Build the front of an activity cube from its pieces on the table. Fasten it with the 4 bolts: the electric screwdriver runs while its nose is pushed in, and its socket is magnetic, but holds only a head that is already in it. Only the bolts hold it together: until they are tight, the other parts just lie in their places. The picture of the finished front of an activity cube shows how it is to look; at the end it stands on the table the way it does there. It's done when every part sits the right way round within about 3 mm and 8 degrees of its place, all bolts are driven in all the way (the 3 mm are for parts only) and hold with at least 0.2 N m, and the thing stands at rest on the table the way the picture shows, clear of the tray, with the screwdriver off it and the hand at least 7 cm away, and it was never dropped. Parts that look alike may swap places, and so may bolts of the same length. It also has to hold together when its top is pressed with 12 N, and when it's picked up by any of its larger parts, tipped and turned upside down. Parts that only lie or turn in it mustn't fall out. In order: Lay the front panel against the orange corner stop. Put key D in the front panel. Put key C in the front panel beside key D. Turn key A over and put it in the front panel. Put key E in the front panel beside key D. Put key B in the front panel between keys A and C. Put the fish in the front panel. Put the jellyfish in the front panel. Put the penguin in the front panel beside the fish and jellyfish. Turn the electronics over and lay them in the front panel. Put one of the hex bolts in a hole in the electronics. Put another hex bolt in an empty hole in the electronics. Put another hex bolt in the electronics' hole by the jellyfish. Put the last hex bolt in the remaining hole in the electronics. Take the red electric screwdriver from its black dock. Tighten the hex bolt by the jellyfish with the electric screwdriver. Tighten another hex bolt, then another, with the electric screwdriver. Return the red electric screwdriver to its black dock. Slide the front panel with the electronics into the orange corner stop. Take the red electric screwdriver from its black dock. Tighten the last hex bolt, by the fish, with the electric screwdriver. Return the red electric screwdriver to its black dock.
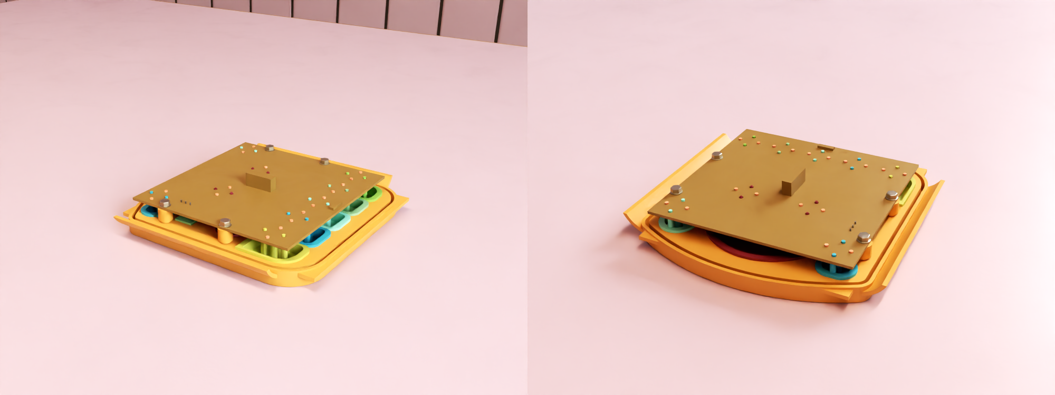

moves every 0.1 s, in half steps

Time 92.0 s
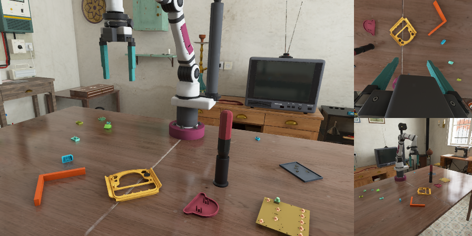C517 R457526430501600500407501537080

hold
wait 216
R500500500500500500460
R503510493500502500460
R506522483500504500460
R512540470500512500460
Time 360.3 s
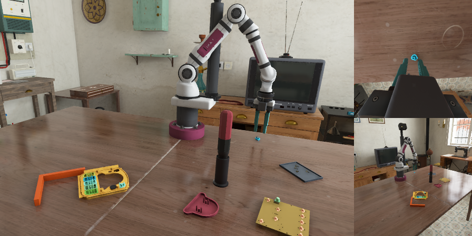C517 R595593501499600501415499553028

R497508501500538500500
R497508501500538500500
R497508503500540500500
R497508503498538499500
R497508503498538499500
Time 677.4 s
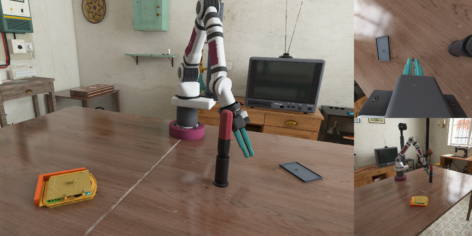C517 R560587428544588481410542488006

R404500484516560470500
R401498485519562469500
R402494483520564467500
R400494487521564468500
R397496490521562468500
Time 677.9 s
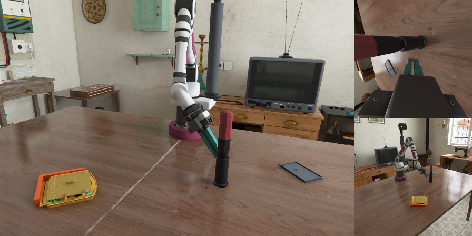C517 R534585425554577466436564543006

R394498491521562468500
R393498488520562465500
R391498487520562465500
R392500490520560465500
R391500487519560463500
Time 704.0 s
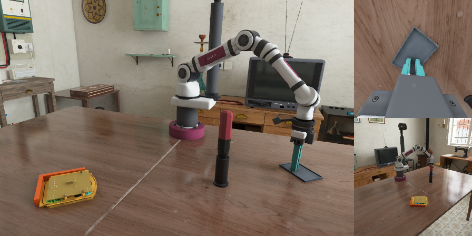C517 R605602434500600500435500424013

hold
hold
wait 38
R500488500500504500500
R499472502499506497500
R478466499501520487500
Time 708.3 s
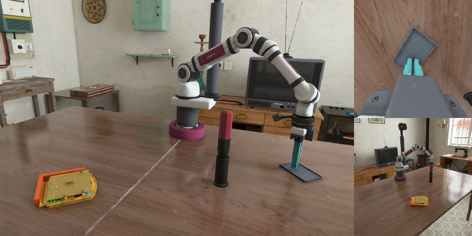C517 R605598434502600499433501426006

R448468493506540478500
R420474492507550475500
R407482492507552475500
R409488493506548477500
R417492493506544478500
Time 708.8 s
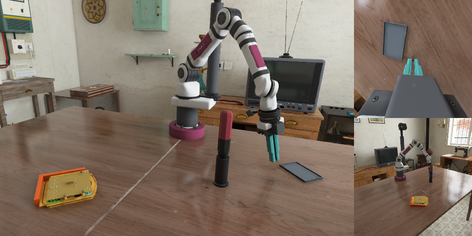C517 R584593433526597498411523461006

R426494492506538478500
R434492494506534478500
R434488494506534478500
R430488494506536477500
R421490490510542474500
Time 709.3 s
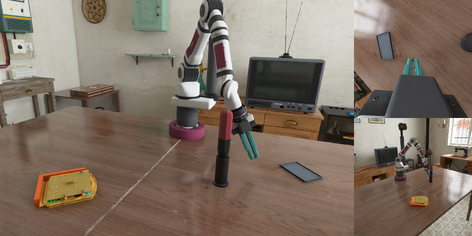C517 R566590431545589491411544493006

R409490487512548468500
R398492486515550467500
R396494487518550466500
R394496486521550468500
R392496485523550469500
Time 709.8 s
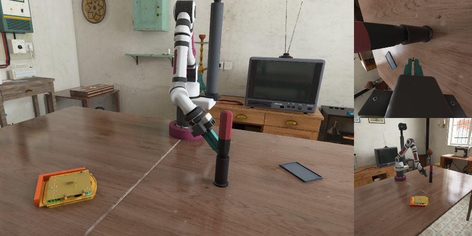C517 R539587428563574478436566538006

R392496485523548469500
R393496483525546470500
R392496481524546472500
R393498479524544472500
R391500478524544472500
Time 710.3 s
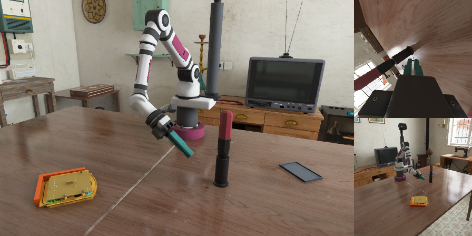C517 R514586424570562465473568568006

R387500476524544472500
R386498476523544473500
R387496476523542475500
R388496475521542474500
R388498475519542473500
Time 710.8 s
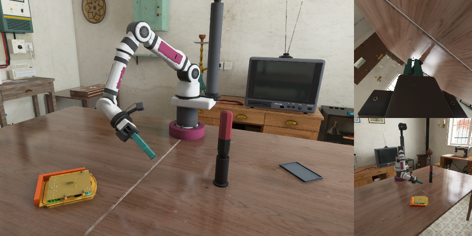C517 R484585419569553450519554582006

R387498476517542473500
R385498477517542473500
R385500477515540472500
R383502477513540473500
R385506477511540472500
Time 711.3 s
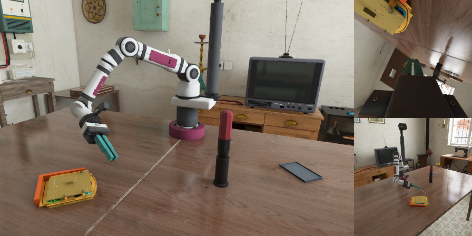C517 R451584413559542432562531573006

R387508478509538471500
R390510480507538470500
R392510485505540471500
R403516490503540470500
R415524494500538471500
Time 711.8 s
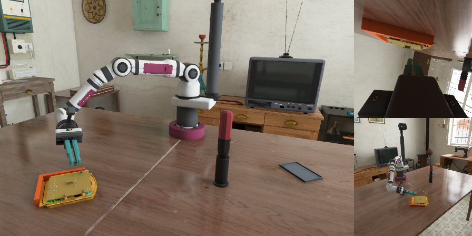C517 R424587410545531416587508549006

R441528495499528478500
R473530496
R495524497501506498500
R501512498501502498500
hold
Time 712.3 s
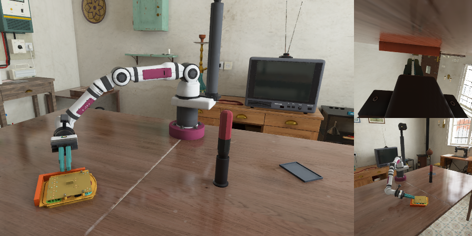C517 R418592410538527412592501540006

hold
hold
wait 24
R498502499
R496504498
R496508498
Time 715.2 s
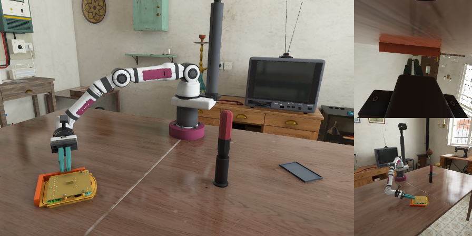C517 R418593410539527412591501541006

R496508498
R496508498500502500500
R496506498
R498504499
R500504500
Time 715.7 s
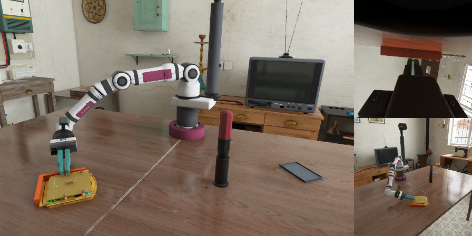C517 R417594409538527412592501540006

R502504501
R504504502
hold
R500502500
hold
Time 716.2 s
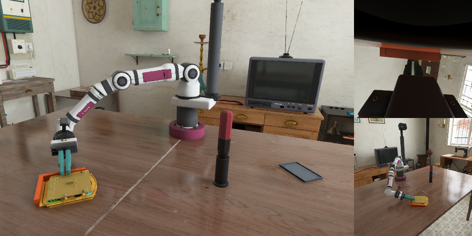C517 R417595410538527412592501540006

R498500499
hold
hold
R501500498
R502500501
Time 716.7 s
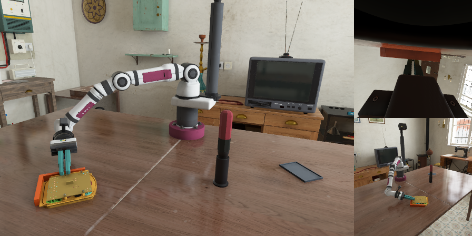C517 R417595409538527412592501540006

hold
R502502501
R500502500
R501502498
hold
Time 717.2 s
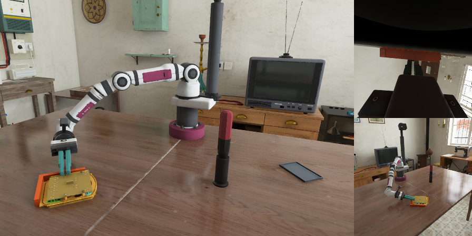C517 R417595410538527412592501540006

hold
hold
hold
hold
hold
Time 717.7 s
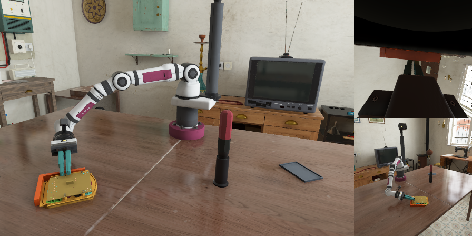C517 R417595409538527412592501540006

hold
hold
hold
hold
hold
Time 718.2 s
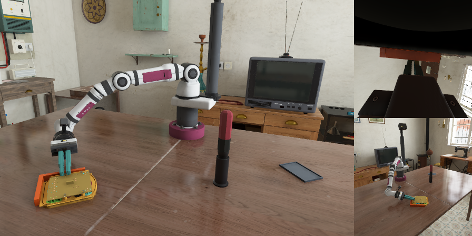C517 R417595409538527412592501540006

hold
hold
hold
R500500500500500500514
R500500500500500500507
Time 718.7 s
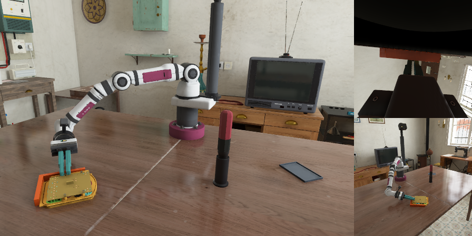C517 R417595409538527412592501540006

hold
hold
hold
hold
hold
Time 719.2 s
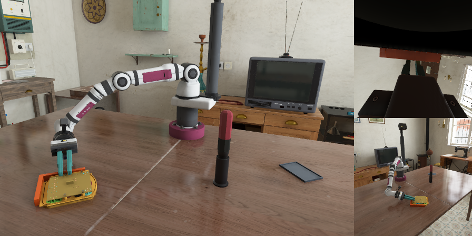C517 R417595409538527412592501540013

hold
hold
hold
hold
hold
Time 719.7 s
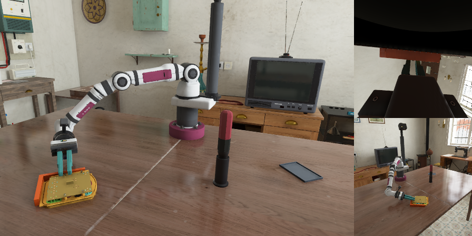C517 R417595409538527412592501540013

hold
hold
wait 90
R498494504
R496480509
R500464515504500506540
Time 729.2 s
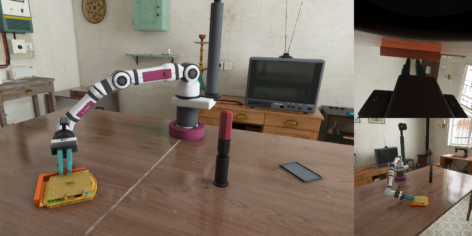C517 R417595410538527412592501540013

R515452516509498513540
R536446512513498519540
R557444505516496523530
R576446498520494524500
R590448496520492527500
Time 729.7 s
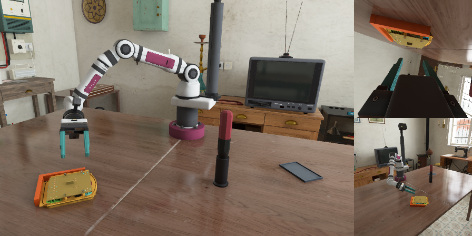C517 R428580412532544416590512541056

R598452497522492528500
R600456502524492529500
R598460503524490529500
R594462502526488530500
R588462501526488530500
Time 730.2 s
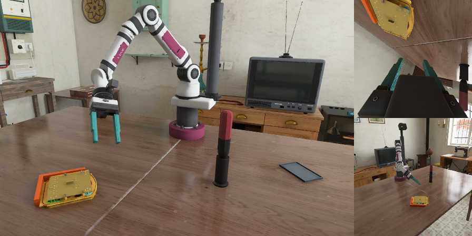C517 R453569412522568430582525551056

R582460498525490527500
R576462498524490524500
R572466498524490524500
R564470499521490521500
R558474498518490517500
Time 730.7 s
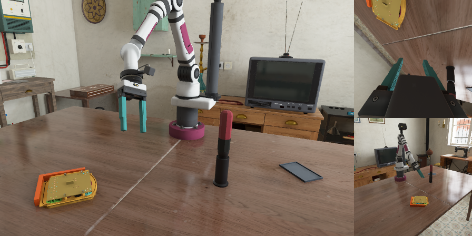C517 R472560412509585448571531563056

R556476497519490516500
R558474498519490516500
R562470500520490518500
R566468504524488520500
R572466507526488521500
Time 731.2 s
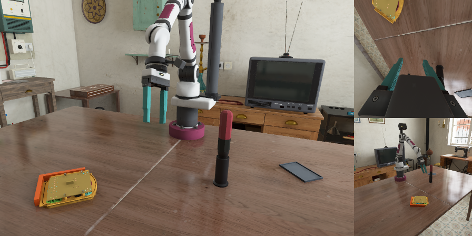C517 R487553412498594466560528575056

R574466506527488522500
R580466504530488521500
R587466503530488521500
R595466504531486519500
R598466508532486517500
